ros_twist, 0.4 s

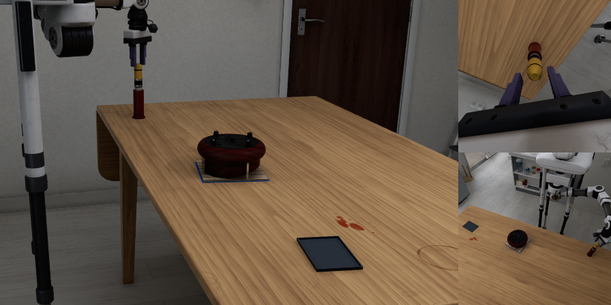R 516 472 969, 0 1 -100, -73 -68 -1, 46. Base. Camera 74 -1849 1347, 31 90 -29, 95 -32 3

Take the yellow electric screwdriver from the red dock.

twist: {linear: {x: 0.005, y: 0.003, z: -0.109}, angular: {x: 0.00, y: 0.00, z: 0.00}}
gripper: {position: 0.046}
cmd_vel: {linear: {x: 0.000, y: 0.000}, angular: {z: 0.000}}
